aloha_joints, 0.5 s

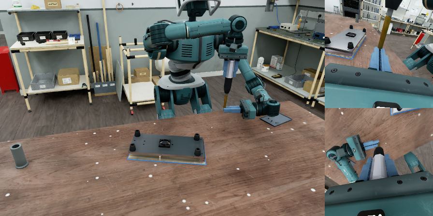R joints 108 11 -87 85 -72 98 96, 434 14 306, 0 0 -100, -35 -94 0, 29. L joints 33 20 -32 75 -62 88 -84, 435 23 131, -35 -93 -7, -94 35 0, 3. Torso joints 355. Base. Camera 1293 -551 656, -85 26 -47, 29 96 1
[0.581, 0.347, -0.554, 1.303, -1.082, 1.534, -1.470, 0.03, 1.892, 0.193, -1.520, 1.485, -1.263, 1.705, 1.675, 0.27, 0.355, 0.000, 0.000, 0.000]

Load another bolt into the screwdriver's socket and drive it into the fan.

[0.576, 0.348, -0.550, 1.310, -1.076, 1.527, -1.465, 0.12, 1.902, 0.190, -1.516, 1.475, -1.257, 1.716, 1.672, 0.00, 0.355, 0.000, 0.000, 0.000]
